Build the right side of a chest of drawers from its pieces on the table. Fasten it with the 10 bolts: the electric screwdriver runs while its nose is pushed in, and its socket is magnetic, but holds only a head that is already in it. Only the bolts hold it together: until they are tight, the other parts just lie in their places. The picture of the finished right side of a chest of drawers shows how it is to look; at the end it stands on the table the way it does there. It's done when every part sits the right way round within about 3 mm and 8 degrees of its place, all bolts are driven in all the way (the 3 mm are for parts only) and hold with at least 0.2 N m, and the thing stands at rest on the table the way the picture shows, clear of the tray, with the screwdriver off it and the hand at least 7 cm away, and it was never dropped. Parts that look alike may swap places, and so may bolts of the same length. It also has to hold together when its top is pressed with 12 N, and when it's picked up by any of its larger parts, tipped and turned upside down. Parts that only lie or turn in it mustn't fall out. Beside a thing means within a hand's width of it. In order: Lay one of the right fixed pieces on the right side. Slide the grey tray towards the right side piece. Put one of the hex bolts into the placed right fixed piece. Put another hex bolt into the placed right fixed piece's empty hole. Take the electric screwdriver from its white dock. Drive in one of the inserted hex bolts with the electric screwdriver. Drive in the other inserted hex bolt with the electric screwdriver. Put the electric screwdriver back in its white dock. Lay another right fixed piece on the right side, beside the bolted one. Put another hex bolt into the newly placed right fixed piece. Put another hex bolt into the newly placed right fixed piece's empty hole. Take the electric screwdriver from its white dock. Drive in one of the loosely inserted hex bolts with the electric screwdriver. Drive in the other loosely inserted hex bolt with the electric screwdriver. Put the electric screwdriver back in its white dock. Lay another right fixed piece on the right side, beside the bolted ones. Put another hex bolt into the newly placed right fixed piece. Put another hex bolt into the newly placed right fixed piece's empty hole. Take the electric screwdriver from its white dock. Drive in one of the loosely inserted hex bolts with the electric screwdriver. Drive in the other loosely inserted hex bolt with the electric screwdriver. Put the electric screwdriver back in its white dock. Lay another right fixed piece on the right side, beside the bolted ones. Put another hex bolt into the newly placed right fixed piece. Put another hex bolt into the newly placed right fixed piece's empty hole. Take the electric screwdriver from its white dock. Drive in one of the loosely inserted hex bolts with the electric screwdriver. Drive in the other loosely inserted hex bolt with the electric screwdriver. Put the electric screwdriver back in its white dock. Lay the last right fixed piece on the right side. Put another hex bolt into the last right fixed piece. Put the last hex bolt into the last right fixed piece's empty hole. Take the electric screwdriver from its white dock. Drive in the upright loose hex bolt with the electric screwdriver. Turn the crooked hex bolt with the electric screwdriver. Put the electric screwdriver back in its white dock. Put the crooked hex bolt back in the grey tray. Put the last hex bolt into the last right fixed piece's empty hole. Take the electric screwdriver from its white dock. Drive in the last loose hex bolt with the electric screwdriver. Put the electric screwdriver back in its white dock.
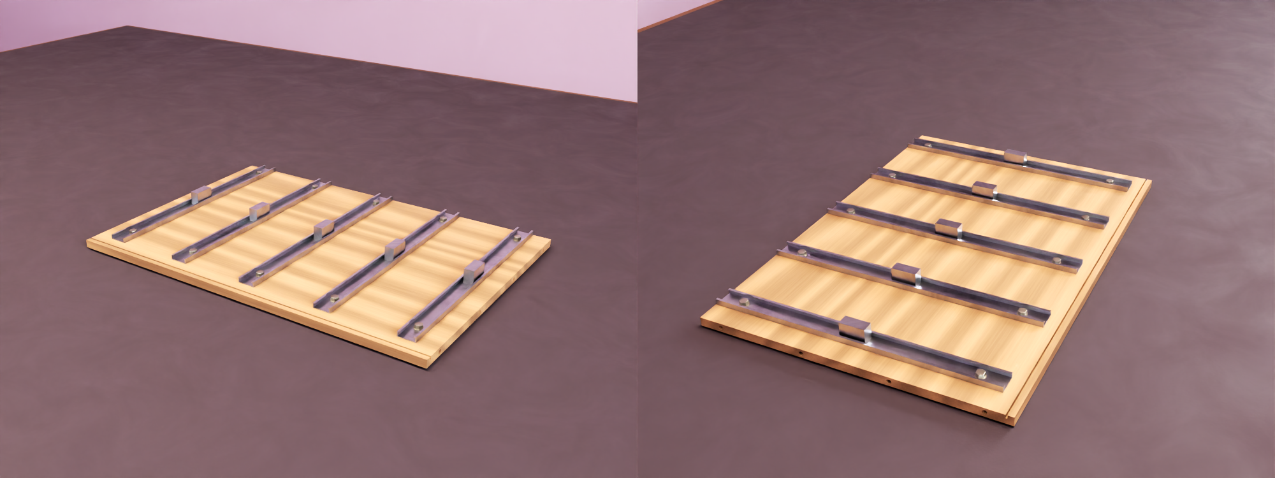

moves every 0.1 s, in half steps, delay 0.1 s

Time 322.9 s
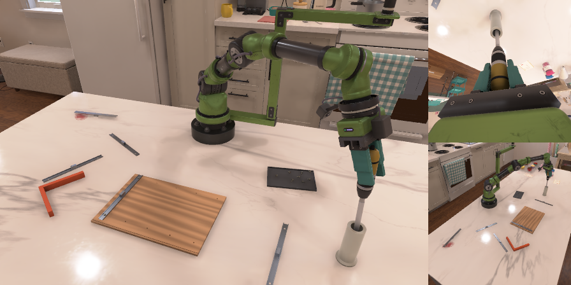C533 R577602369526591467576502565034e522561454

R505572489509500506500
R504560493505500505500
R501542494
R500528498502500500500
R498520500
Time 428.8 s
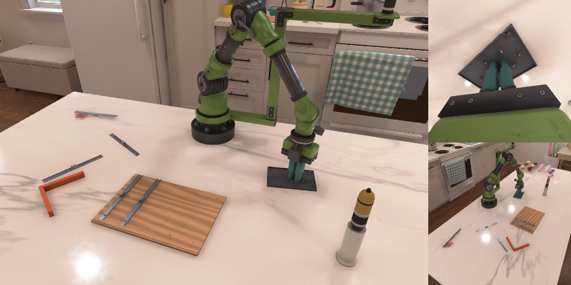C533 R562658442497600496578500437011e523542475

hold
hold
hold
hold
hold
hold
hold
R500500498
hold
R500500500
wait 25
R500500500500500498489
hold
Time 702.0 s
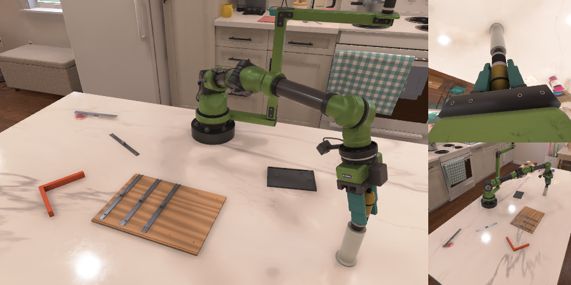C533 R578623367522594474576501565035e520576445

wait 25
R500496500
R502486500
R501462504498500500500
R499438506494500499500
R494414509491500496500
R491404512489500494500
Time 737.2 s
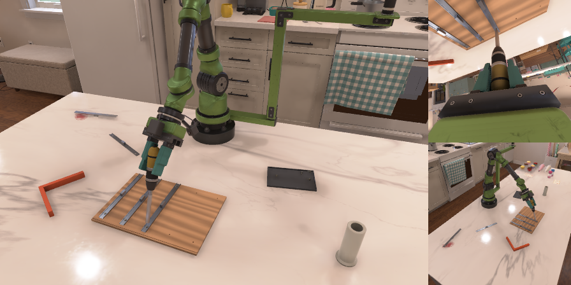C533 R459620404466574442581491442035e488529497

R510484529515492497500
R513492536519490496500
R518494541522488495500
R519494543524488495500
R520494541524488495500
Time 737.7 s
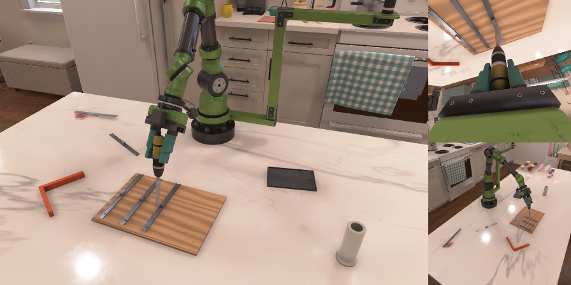C533 R463617413474584452586497448035e493528504

R518496539522488493500
R516498538520488492500
R515504536518490494500
R512512531515492495500
R507514524511494496500
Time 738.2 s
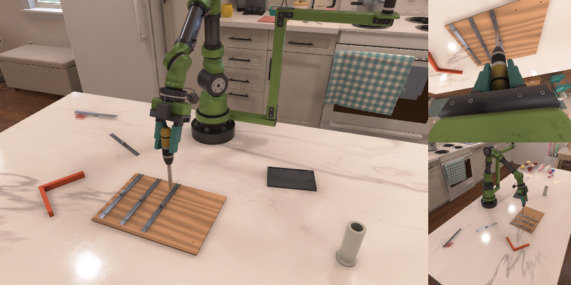C533 R467618423484593467590501457035e498527508

R503508513
R502500502502500500500
hold
hold
R500500500
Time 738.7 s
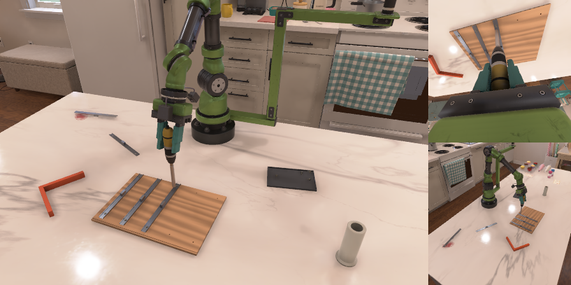C533 R468619426485594470591501459035e498527508

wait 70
R500498502500498500500
R505500507498496500500
R507502514496494499500
R507502514
R505502513
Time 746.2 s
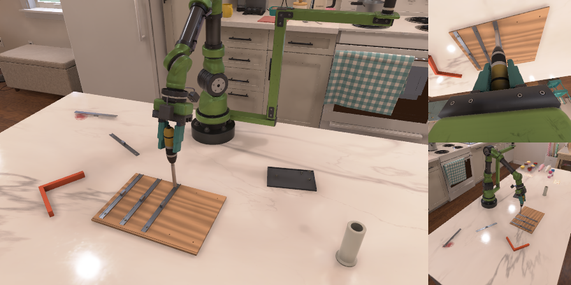C533 R469619427486594468592500461035e500527509

R502502509500498502500
R502500502
hold
hold
hold
hold
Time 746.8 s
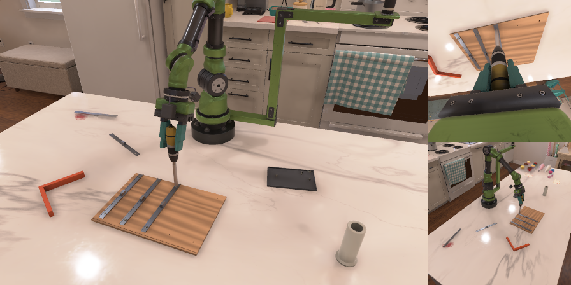C533 R470620429486594467593501463035e502527510

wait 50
R500504500
R500506500
R500506500
hold
hold
R500500500
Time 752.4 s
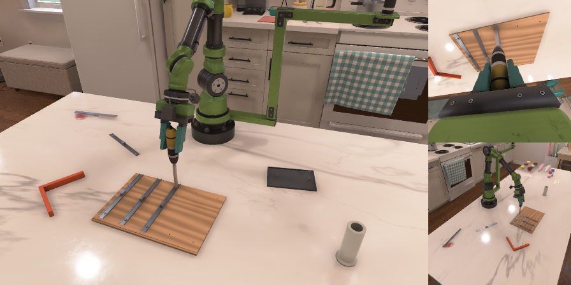C533 R470621429486593467593501463035e501527510

hold
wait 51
R502502498
R502506498
R502510500
R500512500
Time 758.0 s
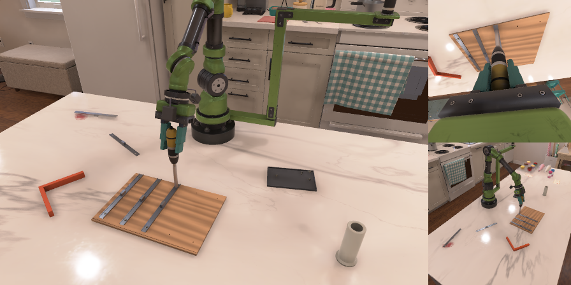C533 R470621429486594468593501463035e501527509

R500510500
R500508500
hold
R500508500
hold
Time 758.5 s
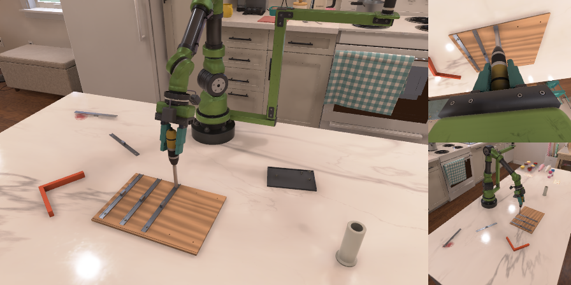C533 R470622428486594468593501463035e500527509

hold
hold
hold
R500508502
hold
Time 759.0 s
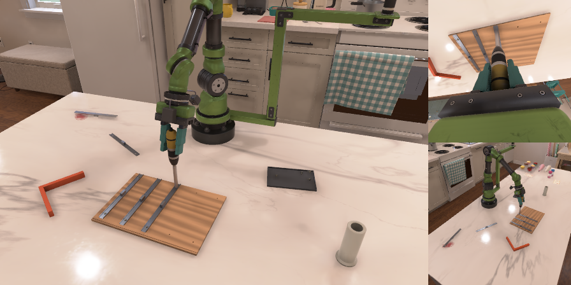C533 R470622428486594468593501463035e500527509

hold
R500508500
hold
hold
hold
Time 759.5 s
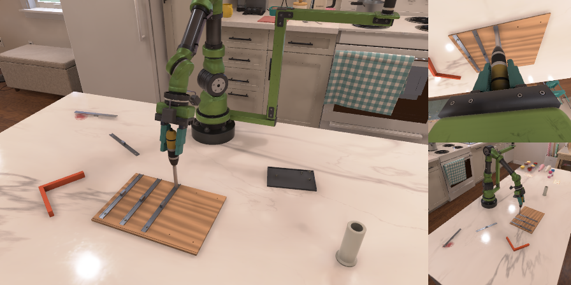C533 R470623428486594468593501463035e500527509

hold
R500508500
hold
hold
hold
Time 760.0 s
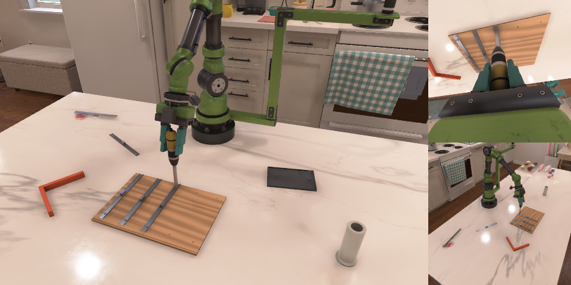C533 R470623428486594468593501463035e500527509

hold
hold
hold
hold
hold
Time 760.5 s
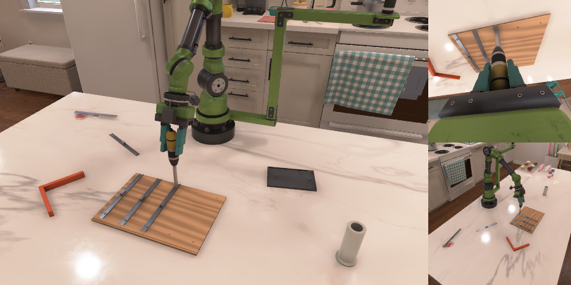C533 R470623428486594468593501464035e500527509

hold
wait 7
R500504502
R500500502
R499498496503500497500
R496500489511500494500
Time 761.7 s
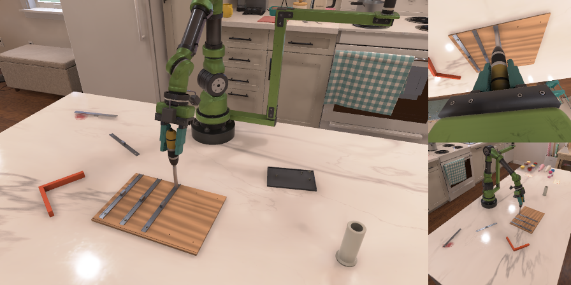C533 R470623429486594468593501463035e500527509

R494504480518500492500
R491506474523500491500e415512457
R490508469523500489500
R488510469523500489500
R488510469521500490500
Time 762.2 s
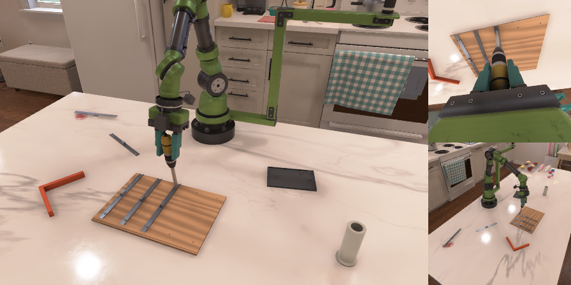C533 R468623423492599485593502463035e483530500

R488512471519500490500
R489510475516500491500
R492508480511500494500
R495504485507502495500
R496500489505500497500
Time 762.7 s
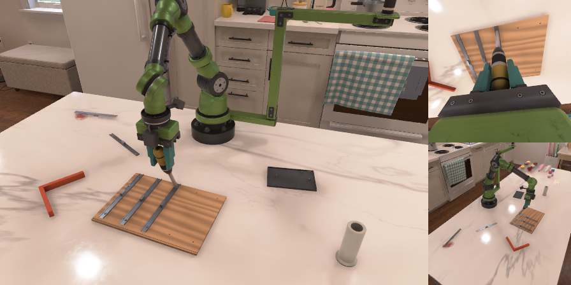C533 R465625417500600505593501463035e470538486

R501492494
R502484500496500499500
R502480502
R502482500
R510478490498496502500
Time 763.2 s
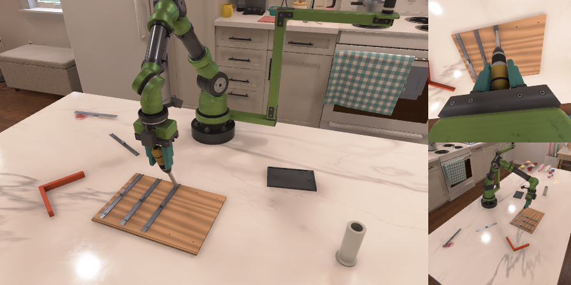C533 R465623416502600506593500463035e470538485

R527470479494488501500
R547466465489480502500
R565468449485472501500
R579470438484466500500
R586472435482466500500e510510474
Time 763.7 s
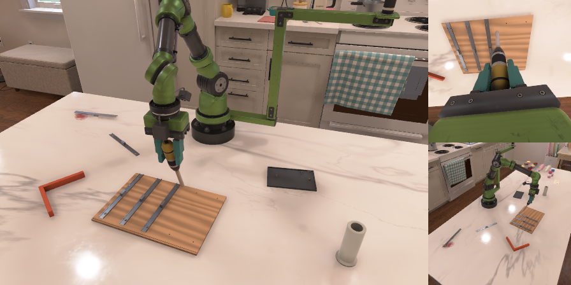C533 R474616408500600498597499477035e473537484

R592472436482466500500
R595472439482468500500
R598472444484468499500
R599470448484470499500
R601472452484472499500
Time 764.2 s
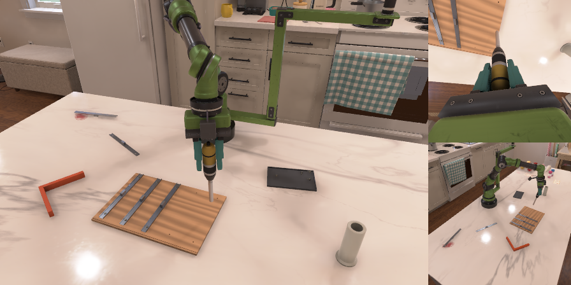C533 R499609391503598483600498508035e478540476

R602472455484472499500e522518464
R603474459484472497500
R605474462484472497500
R606472466486474497500
R607472470487476495500
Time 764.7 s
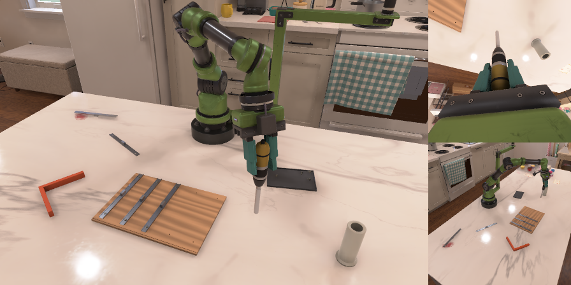C533 R527601380511595471594499535035e486545466

R606470474487476495500
R605468478486476497500
R609468481489478495500
R612472486489478495500
R601486487491480496500
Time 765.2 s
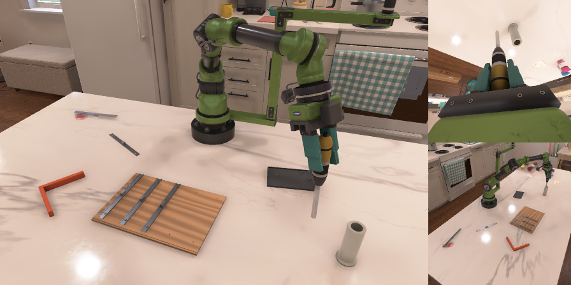C533 R557594373522591464584501555035e500551457

R582502489492484498500
R557528490498490500500
R531556490503496503500
R515576489509498504500
R507582485511500505500e519552471
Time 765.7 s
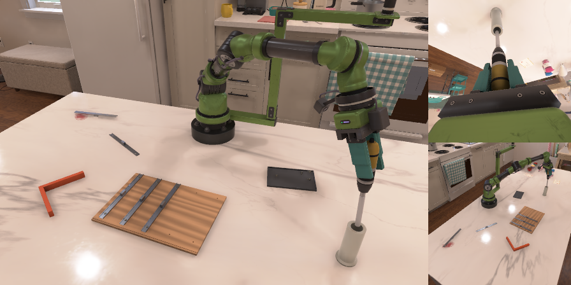C533 R576598370527589464576503565035e514560452

R505580485511500506500
R506570489507500506500
R505554495505500503500
R501538496
R500526498
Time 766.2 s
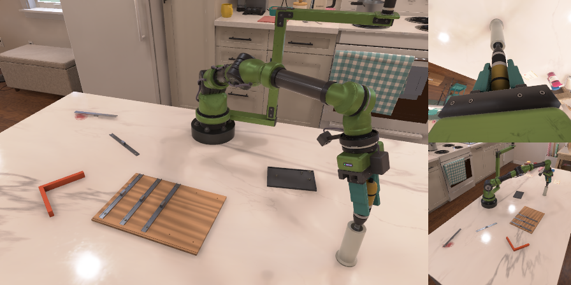C533 R578618367523593472576501565035e520572446

R500518500
R500512502
R500504500
R500502500
hold
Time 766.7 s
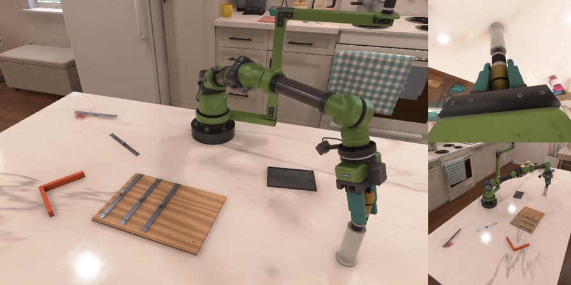C533 R578623367523593472576501565035e519573445

hold
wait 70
R500502500502500500517
hold
R500502500500500500500
hold
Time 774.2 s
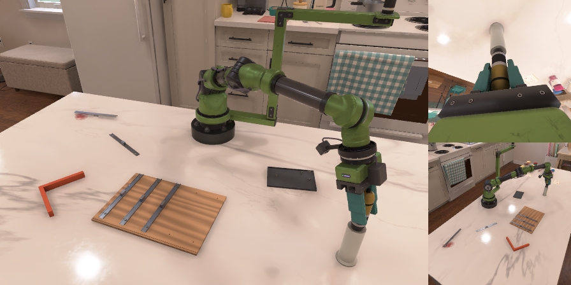C533 R578623367523594473576500565035e519574445

hold
hold
R500496500
R500488498498500500500
R500470498495500497500
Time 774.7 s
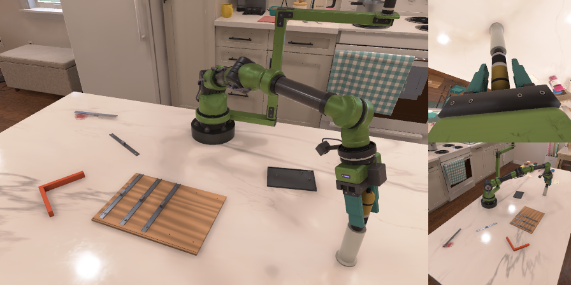C533 R578623367523594473576500565052e519574445

R500444500493500496500
R498424500491500496500
R494412499489500495500
R476420499491502496479
R451446499494502501500
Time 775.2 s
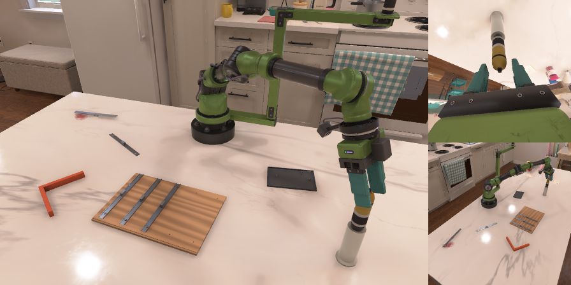C533 R578607367526590466576503565052e517567448

R426476502497502505500
R406504508498504508500e420460517
R395522512500506508500
R393528513502506511500
R394528516504506511500
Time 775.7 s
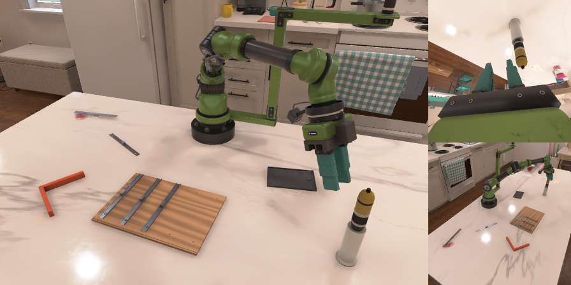C533 R557602368521590462578508562031e500555453

R395526520506508510500
R397524522506508510500
R395522528506510510500e450480532
R395520532508510508500
R396520534508510508500
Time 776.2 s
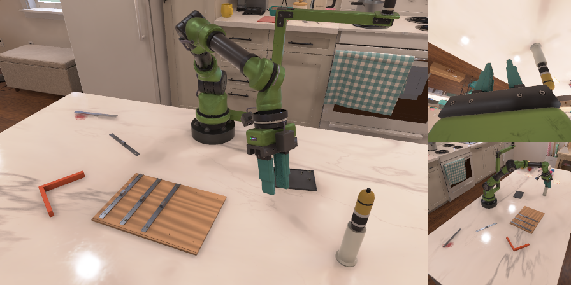C533 R528609374510593464581513557031e485548462

R399520539507512508500
R400520544507514506500
R399520548509514506500
R401522552511514506500e470484543
R402522556509516504500
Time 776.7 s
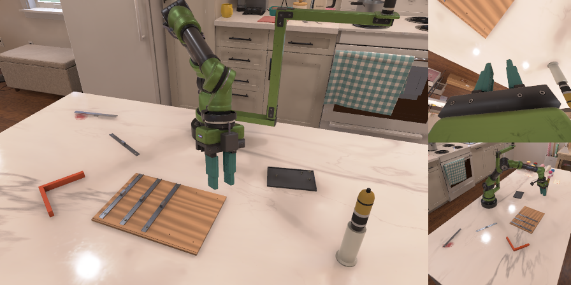C533 R500615385500595470587515548031e476542473

R407520559509518504500
R409520560509518504500
R413522561510518502500
R414524563510520500500
R415526569510520500500e487492538
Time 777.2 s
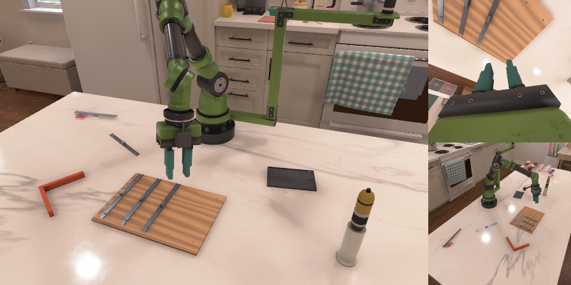C533 R475620401493597479593514535031e471538485

R418526574508522500500
R420522575508524500500
R424520575508524500500
R426520578508524500500
R429524583507526497500
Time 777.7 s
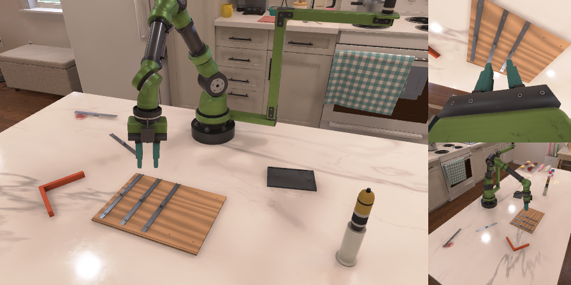C533 R453627420490599488598511515031e469535496

R432526585507528497500e516490520
R436524588507528497500e525490509
R440522587505530495500e517492508
R443524592505532495500e510496508
R448526595505532497500
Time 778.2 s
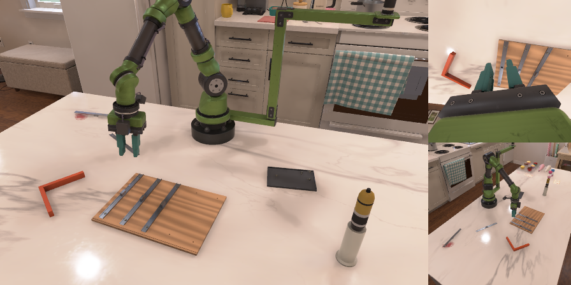C533 R435633443492600496599508490031e473532501

R454526596503534497500e505498507
R458526597503536495500
R463526594501538494500e492502507
R462528598501540496500
R466528597501540496500e487504501
